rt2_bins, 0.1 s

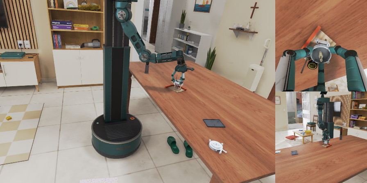R 287 448 81, -1 0 -100, 45 -89 -1, 48, tips 0 -33 152, 28 16 151, -27 16 151. Base. Camera 1449 -385 627, -83 33 -44, 34 94 8

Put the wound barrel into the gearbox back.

0 128 128 127 128 128 128 198 128 128 128 128 128 128 128 128 128 128 128 128
